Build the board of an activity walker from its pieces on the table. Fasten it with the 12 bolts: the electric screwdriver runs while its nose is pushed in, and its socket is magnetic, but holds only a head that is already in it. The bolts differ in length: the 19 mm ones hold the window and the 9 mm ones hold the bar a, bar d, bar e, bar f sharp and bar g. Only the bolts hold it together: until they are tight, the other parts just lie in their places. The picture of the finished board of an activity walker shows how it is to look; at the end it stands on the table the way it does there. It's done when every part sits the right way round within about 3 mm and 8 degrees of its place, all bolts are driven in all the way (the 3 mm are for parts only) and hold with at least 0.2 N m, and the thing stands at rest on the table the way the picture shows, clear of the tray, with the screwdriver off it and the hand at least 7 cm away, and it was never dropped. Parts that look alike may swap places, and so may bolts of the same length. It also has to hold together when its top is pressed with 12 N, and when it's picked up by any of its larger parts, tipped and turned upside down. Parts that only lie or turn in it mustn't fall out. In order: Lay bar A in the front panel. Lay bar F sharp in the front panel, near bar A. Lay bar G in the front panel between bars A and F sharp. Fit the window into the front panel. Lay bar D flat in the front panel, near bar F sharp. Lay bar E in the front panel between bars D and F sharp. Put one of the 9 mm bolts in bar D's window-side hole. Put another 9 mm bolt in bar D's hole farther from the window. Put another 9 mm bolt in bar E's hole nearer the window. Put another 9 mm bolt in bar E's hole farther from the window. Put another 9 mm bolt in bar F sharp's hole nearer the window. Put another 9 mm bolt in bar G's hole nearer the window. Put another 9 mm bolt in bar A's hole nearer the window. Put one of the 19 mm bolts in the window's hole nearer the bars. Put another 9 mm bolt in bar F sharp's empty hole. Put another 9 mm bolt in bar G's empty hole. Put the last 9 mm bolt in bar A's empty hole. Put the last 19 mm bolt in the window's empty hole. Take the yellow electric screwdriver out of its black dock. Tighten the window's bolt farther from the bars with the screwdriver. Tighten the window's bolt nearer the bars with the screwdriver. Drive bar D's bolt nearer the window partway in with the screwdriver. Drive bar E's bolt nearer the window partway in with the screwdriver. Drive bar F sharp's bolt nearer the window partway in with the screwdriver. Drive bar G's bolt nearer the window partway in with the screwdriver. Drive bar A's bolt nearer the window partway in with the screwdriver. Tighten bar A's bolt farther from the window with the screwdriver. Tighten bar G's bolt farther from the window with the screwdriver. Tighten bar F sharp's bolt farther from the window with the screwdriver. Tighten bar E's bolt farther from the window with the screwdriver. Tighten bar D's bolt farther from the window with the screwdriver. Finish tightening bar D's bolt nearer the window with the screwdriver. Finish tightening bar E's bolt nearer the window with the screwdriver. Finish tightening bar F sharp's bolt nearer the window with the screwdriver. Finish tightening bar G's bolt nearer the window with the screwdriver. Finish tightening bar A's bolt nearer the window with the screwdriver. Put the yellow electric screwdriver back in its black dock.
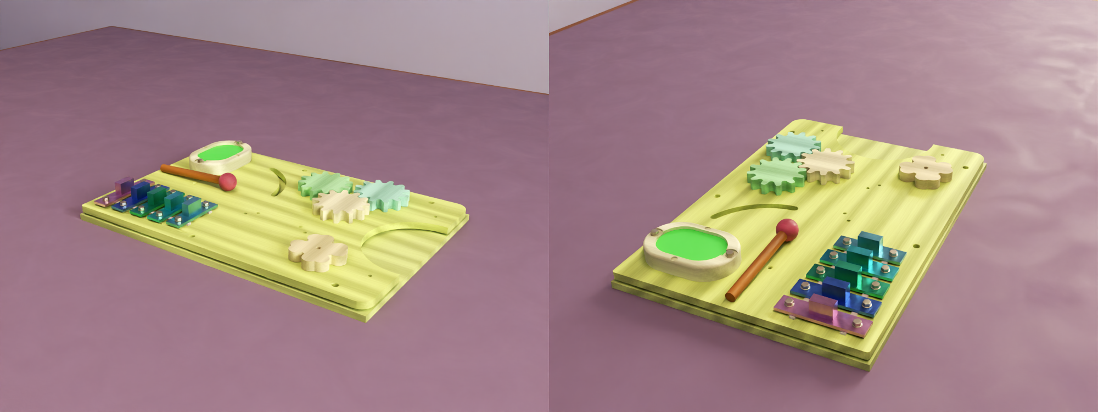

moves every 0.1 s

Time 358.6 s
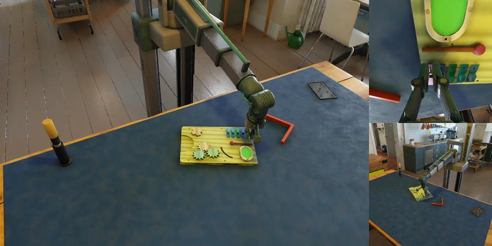C542 R565707457500597522400500503006e554646466

hold
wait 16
R500501500500500501500
hold
R500502500
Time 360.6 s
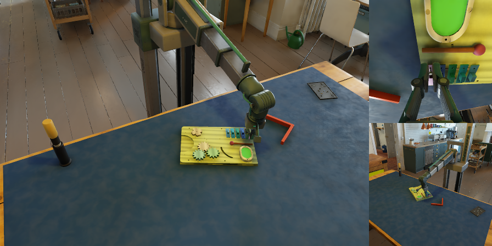C542 R565707457500597522400499503006e555646466

R500503500
R500503500
R500503500
R500502500
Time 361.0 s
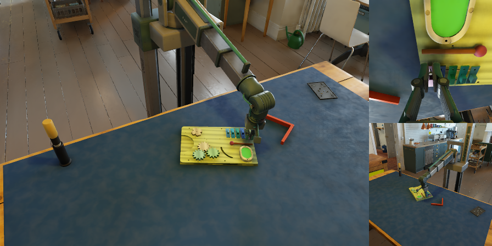C542 R565708457500597522400499503006e555647466

hold
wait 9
R500500500500500499500
R500502500
R500503500501500499503
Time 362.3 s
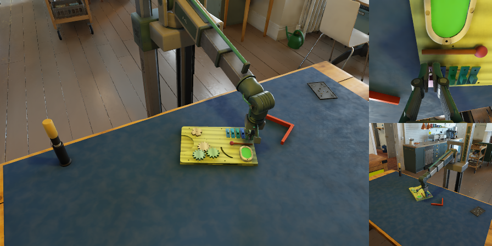C542 R565708457500597522400500503006e554647466

hold
hold
hold
hold
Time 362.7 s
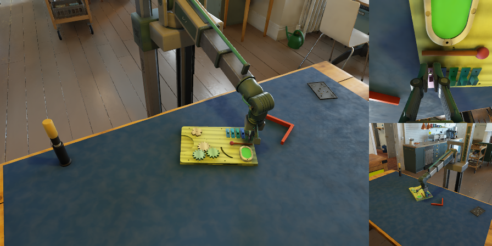C542 R565709457501597523400500503008e554648465

hold
hold
hold
hold
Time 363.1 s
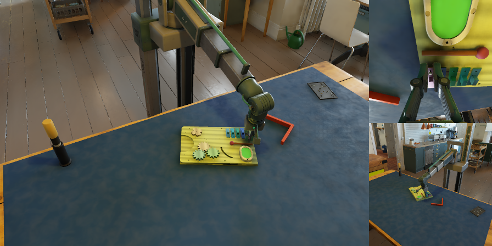C542 R565709457501597523400500503008e554648465

hold
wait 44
R500497499
R501494500499501500500
R503488502499502500500
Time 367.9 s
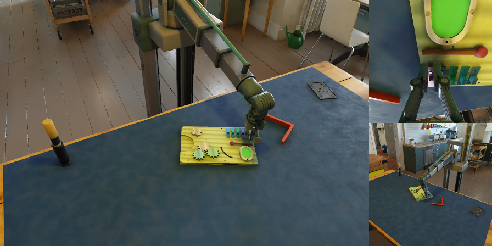C542 R565708457501597523400500504008e554647465

R507484506498506500500
R514482512496512501500
R523484519493519501505
R533489527489527503500
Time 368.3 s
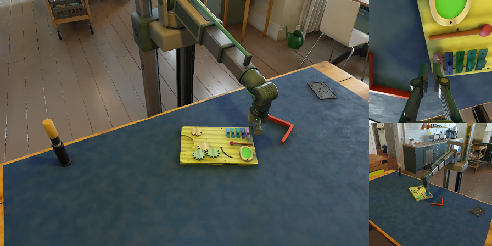C542 R571702461503599517402499519009e557642471

R540494534487534504503
R546499538486539506500
R548501540486542507500
R550502541487543509500
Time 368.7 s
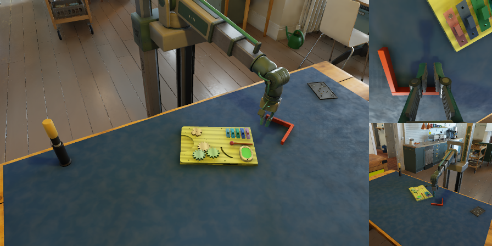C542 R586701473499600500420499560011e570639490

R550502542488543510500
R550502542490543512500
R550502542491543513503
R550501541493543515500
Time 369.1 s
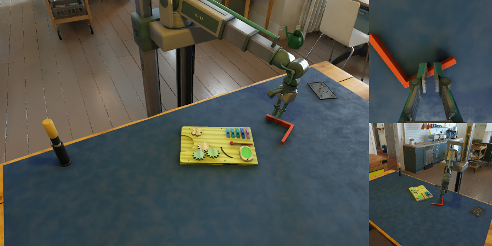C542 R603702487482598493459499591011e592641506

R550500542495543515504
R550500543497543516500
R550500544499543516500
R550501545502543516500
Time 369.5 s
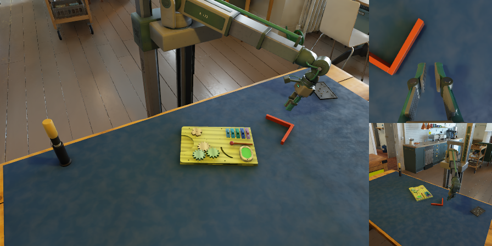C542 R620702502463593503508500600015e618644513

R550501546504543516500
R550500547506543515500
R550500547508543515503
R550499546510543514500
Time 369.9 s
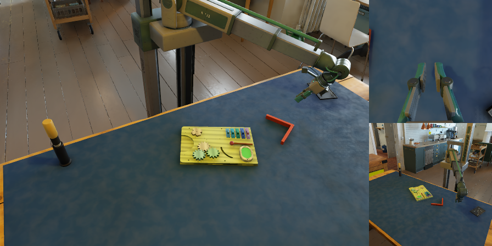C542 R637702518455584530555500583015e640648513

R551499545512543512504
R552500544513543511500
R552502543514543509500
R552503544516544507500
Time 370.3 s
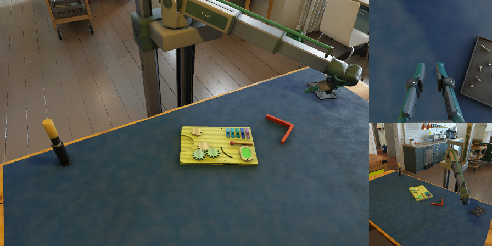C542 R655703533467573561588501547019e652655510

R552503543516544505500
R550502542516542503500
R547503536515538501503
R539507529513532500500
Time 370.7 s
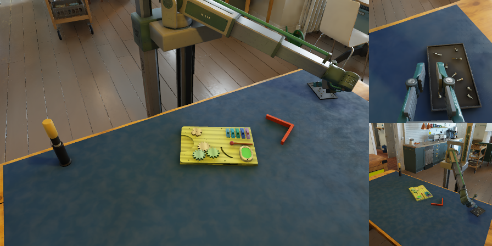C542 R672704547498559580600500502023e653662512

R530510520510525499500
R518513512507517499500
R510513506504510498500
R504510502
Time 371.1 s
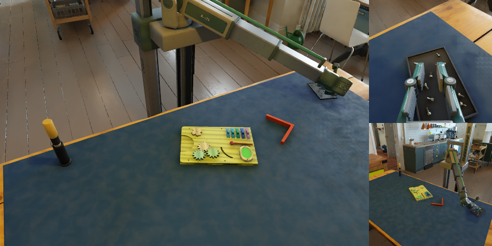C542 R678708551514553584599500484022e650670515

R501507500
hold
R499502500
hold
hold
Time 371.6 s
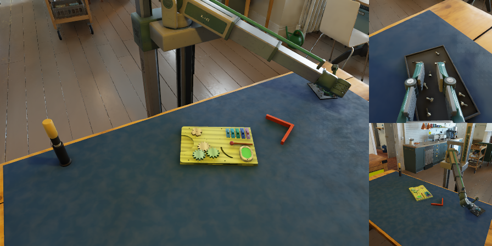C542 R678709551515553584598500483022e650671515

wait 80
R500500500500500500488
R500500499500501500500
R499500499
hold
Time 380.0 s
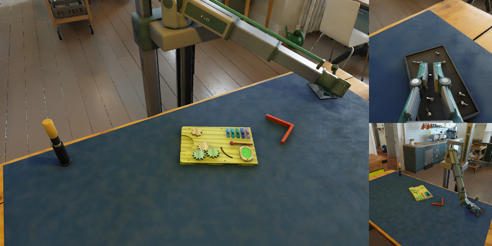C542 R678709551515553584598500482010e649671515

hold
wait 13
R500501499
R500502500
R500504500
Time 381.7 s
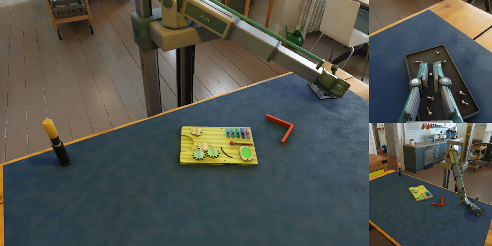C542 R678710551516553584598500482010e649672514

R500504501
R500505501
R500505501
R500505500
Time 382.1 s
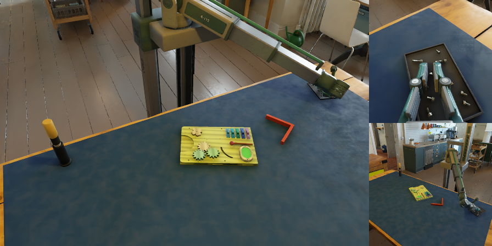C542 R678711551516553584598500482010e649673515

R500504500
R500504500500500500497
hold
hold
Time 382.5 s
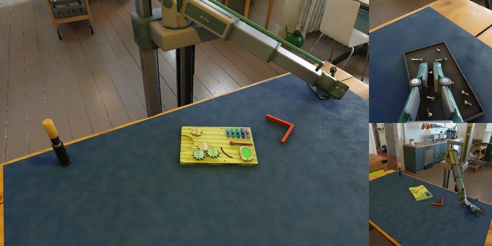C542 R678712551516552584598500482010e649674515

R500502500500500500497
hold
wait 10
R501499500
R501496500
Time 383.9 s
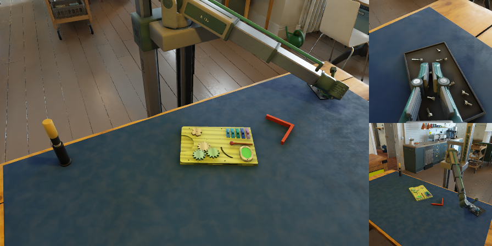C542 R678712551516552584598499482006e649674515

R498490498499500501500
R493483495498500501500
R485479489495500501500
R475479483492499501500
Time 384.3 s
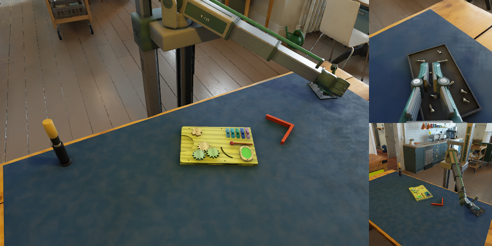C542 R676708550515554583598500482006e647669514

R464484475488498502500
R454490469485498502500
R447495464483498503500
R442498462482498503500
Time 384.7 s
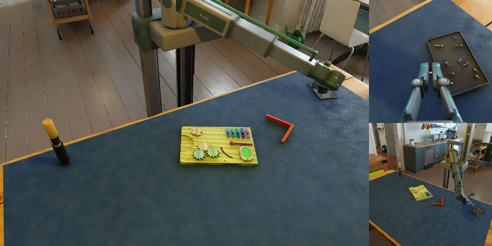C542 R662703540512567573599499484006e635659511

R441498461482498503500
R441498460482497503500
R442498461481497503500
R442498461481497503500
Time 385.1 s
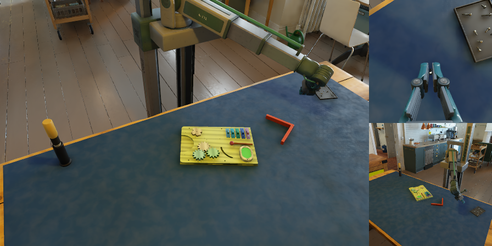C542 R642703527508581558599500486006e618650508

R443498461481497502500
R443497460481498502500
R443498460481498502500
R443498459481498502500
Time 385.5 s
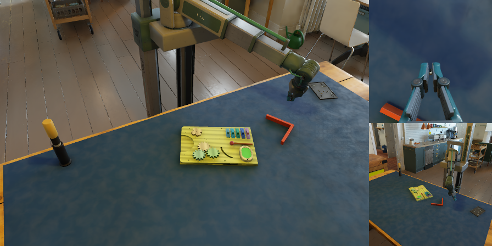C542 R622702514505592539599499489006e601644507

R443498458481497502500
R442498457481497502500
R441498457481497502500
R441496458481498502500
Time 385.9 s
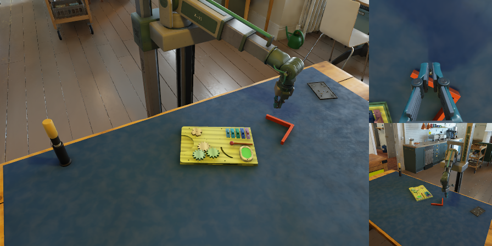C542 R602701499502598518600499492006e584640506

R441495460481498502500
R442495460480498501500
R444497460481497501500
R447498461481497501500
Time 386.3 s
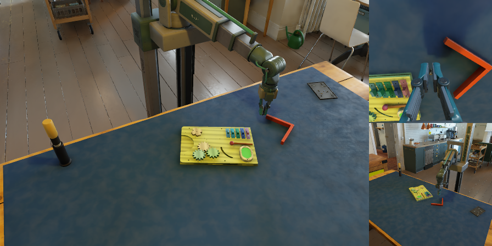C542 R582699486501600497600499495006e567637507

R454501465484498501500
R461506472487499501500
R472510480490499501500
R482513488
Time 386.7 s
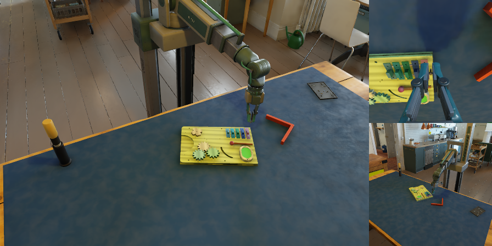C542 R568701476500598481600500497006e555639507

R491512495
R496510498
R499507500499500500500
hold
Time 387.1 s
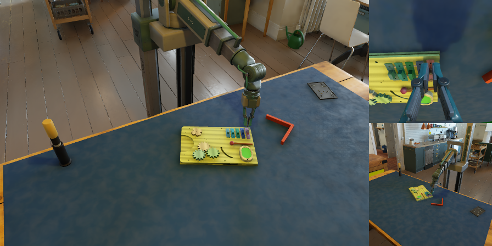C542 R566704474499598478600500497006e553642507

R500501500
hold
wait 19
R500501501
R501503501
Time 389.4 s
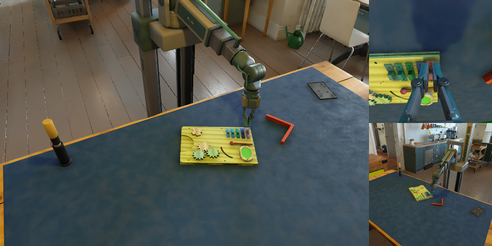C542 R566705475499597478600500497006e553643507

R501505501
R501506501
R500505501
hold
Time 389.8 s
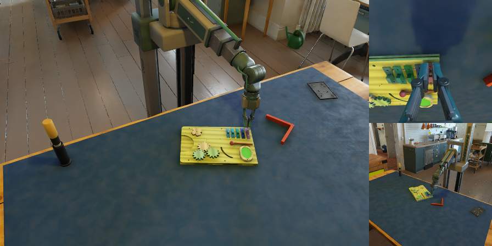C542 R566706475499597477600500497006e553644508

hold
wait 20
R499500499501500499500
R499501499
hold
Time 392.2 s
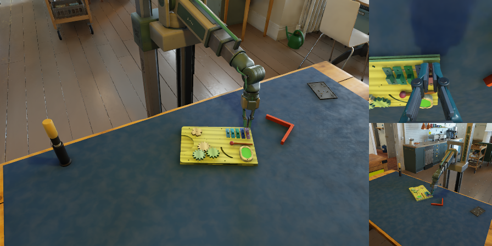C542 R566707475500598478600499497006e552644507

R500502500
R500503500
R500503500
R500503500
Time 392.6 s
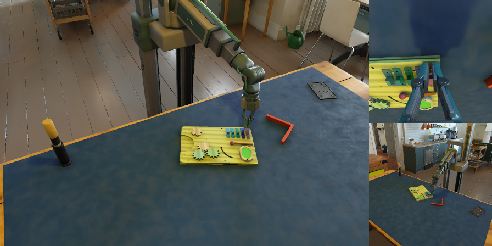C542 R566708475500598478600499497006e552645507

R500502500
R500502500
hold
hold
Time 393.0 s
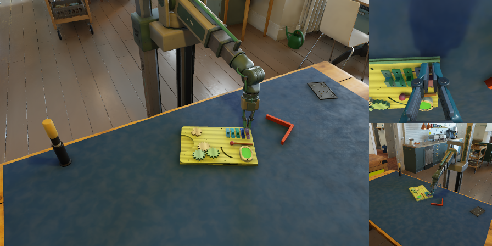C542 R566708475500598478600499497006e552645507

hold
hold
hold
hold
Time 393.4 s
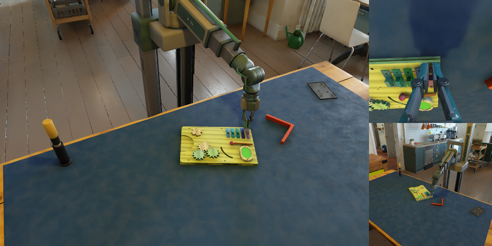C542 R566708475500598478600499497006e552645507

hold
hold
R500501500
R500502500500500500503
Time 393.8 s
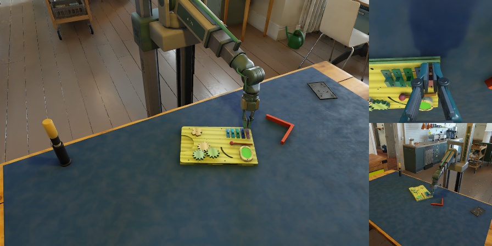C542 R566708475500598478600499497006e552645507

hold
hold
hold
hold
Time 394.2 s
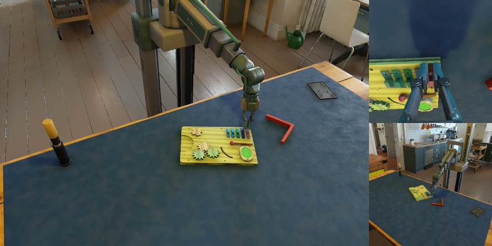C542 R566709475500598478600499497009e552646507

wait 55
R500498499
R500495499
R501490500501499500500
R503486502501497500500
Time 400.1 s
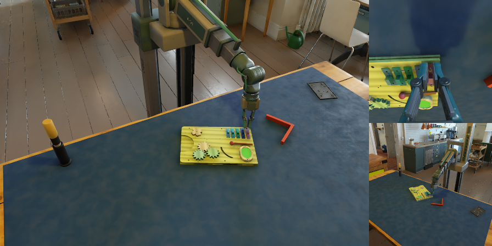C542 R566707475500598479600499498009e552645507

R509483507503492500500
R515483513505486500500
R525486519508477501500
R531491524511470502505
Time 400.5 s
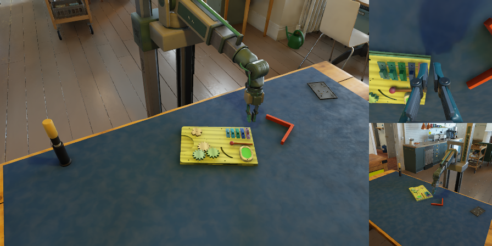C542 R571701479503599485599499516009e555640507

R537496528512464504500
R540498530513461505503
R540500531513459507500
R540501531513458509500
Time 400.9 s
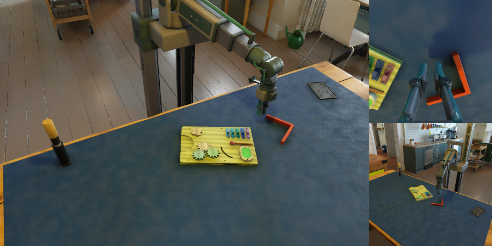C542 R583700488501600499585500553011e567638507

R540501531512458510500
R541501531510458511500
R541501531508459512500
R541502530507459513503
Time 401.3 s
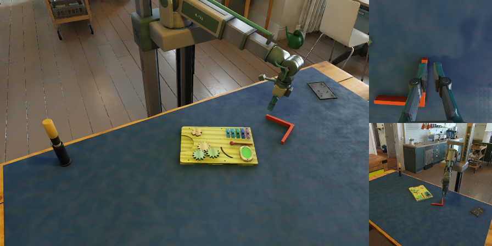C542 R599701499483598508544500590012e587640510

R541502530505459514500
R541502530504459515500
R540501530501459515500
R540502530500459515500
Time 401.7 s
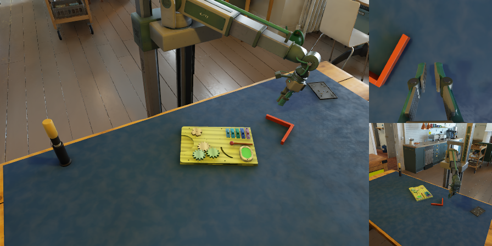C542 R613702509464593499496500600015e610643521

R540502530498458515500
R542503530496458514500
R543502529494459514505
R543501528492459512503
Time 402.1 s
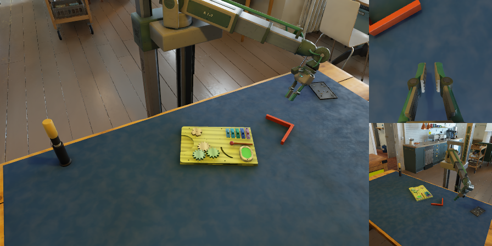C542 R627702519455586474449499586018e628647541

R544501528491459511500
R543501528490458510500
R543500529488459509500
R543500528487459508500
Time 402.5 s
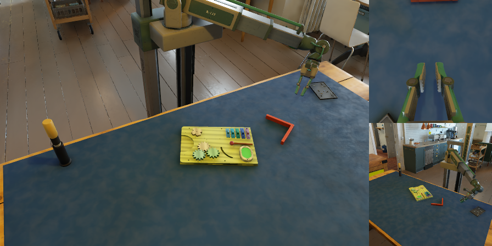C542 R640703528463577448418499557018e638652563

R545501528486459506500
R546502529486458504503
R546502530486458502500
R545502530485458500504
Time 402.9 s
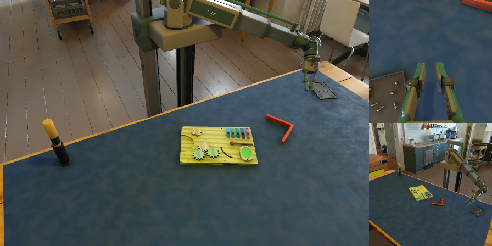C542 R658703539495563422400499506022e638659583

R544502528486460498500
R541503527487463497500
R534506524490468497500
R526509519492475497500
